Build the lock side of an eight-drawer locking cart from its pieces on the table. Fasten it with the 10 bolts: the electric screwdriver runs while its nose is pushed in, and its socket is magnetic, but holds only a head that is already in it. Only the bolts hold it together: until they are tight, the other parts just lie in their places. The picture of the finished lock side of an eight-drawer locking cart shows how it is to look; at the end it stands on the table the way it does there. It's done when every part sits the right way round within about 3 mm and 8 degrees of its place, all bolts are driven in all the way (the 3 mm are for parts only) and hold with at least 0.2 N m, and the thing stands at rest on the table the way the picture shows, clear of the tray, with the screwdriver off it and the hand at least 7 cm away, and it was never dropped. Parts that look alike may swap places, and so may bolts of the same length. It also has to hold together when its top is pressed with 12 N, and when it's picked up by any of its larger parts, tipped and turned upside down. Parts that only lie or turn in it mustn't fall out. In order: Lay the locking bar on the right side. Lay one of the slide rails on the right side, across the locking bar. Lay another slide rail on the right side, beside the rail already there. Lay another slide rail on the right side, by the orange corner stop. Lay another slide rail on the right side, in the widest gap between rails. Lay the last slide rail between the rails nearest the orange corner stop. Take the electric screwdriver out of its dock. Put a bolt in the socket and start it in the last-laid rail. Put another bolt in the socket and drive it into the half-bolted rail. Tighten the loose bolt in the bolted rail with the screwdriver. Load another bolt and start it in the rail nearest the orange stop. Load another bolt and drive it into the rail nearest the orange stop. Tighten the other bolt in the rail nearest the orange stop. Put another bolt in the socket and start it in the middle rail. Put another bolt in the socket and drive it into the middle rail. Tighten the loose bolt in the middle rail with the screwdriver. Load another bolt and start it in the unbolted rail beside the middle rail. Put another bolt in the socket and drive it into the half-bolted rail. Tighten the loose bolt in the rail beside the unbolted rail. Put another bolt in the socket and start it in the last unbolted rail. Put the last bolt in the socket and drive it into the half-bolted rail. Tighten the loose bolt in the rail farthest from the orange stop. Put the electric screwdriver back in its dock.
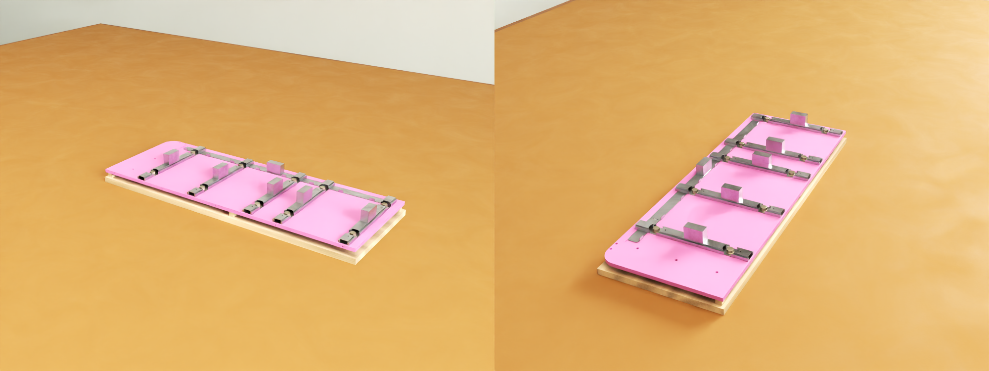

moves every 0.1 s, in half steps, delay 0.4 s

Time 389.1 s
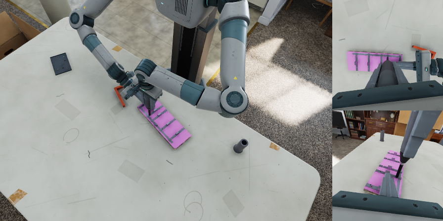C562 R489756391569549446439499421000e396701494 L486732383500600501421500562037e564668350

L501506502
hold
R502506503
hold
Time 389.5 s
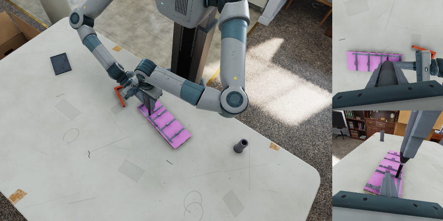C562 R489756391569549446439499421000e396701494 L486732383500600501421500562037e564669351

hold
hold
hold
hold
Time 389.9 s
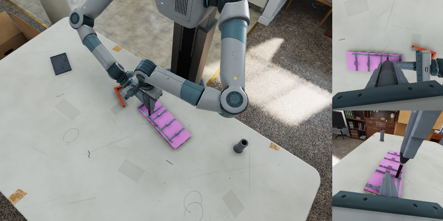C562 R489756391569549446439499421000e396701494 L486732383500600501421500562037e564669351

hold
hold
L502504503
hold
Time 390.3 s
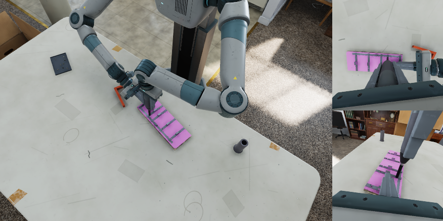C562 R489756391569549446439499421000e396701494 L486732383500600501421500562037e564669351

hold
hold
hold
hold
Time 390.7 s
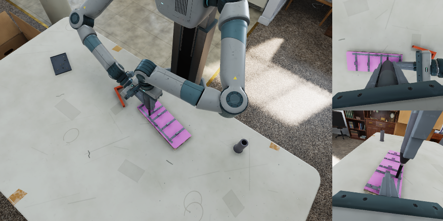C562 R489756391569549446439499421000e396701494 L486732383500600501421500562037e564669351

hold
hold
hold
hold
